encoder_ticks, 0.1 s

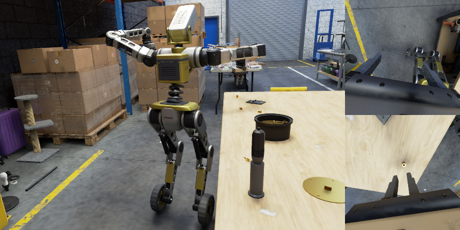R joints 94 50 -102 88 -86 74 -8, 517 -263 116, 11 10 -99, -70 72 0, 24. L joints 29 120 -6 123 126 -96 25, 260 372 323, 0 0 -100, 0 -100 0, 110. Torso joints 358. Base. Camera -1453 -699 467, 85 44 -28, 45 -89 -6
3120,2621,891,3046,1070,2885,1961,24,2376,3415,1983,3447,3486,960,2336,110,358,0,0,2048

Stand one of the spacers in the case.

3097,2613,886,3039,1057,2862,1965,24,2375,3415,1983,3447,3486,960,2336,110,358,0,0,2048
